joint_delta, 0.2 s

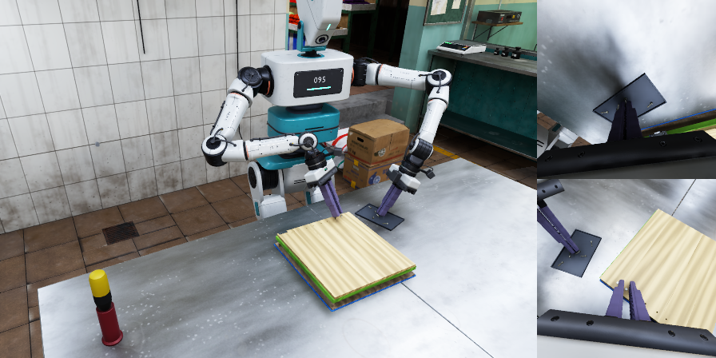R joints 48 40 -66 119 43 -76 37, 468 -81 833, 41 27 -87, 55 -83 0, 12. L joints 94 37 -126 92 -60 41 116, 456 121 779, -6 -41 -91, 99 -16 0, 2. Torso joints 353. Base. Camera 1407 -735 1555, -81 35 -47, 39 92 2

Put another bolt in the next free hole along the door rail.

R511503506504518495488500 L508503500507500504505502 B500500500
